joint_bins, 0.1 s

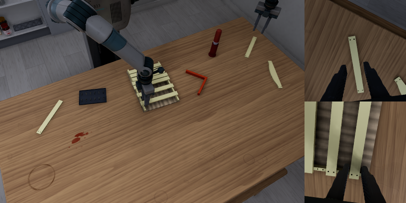R joints 123 -2 -144 95 -46 42 157, 591 -4 48, 0 -1 -100, 99 -12 0, 30. L joints 116 78 -119 52 -84 90 97, 472 837 118, 0 0 -100, 83 56 0, 40. Torso joints 581. Base. Camera 1269 -336 1133, -50 27 -82, 46 89 2

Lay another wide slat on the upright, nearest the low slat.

132 130 130 128 130 133 126 131 122 128 128 132 130 121 132 80 128 128 128 128
